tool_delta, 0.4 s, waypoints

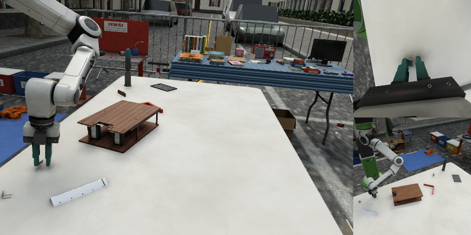R -385 482 794, -8 100 -2, 96 8 25, 22. Base. Camera 1266, 2 36 93, 100 -7 0

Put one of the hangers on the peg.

R499492501491500500499 B500500500
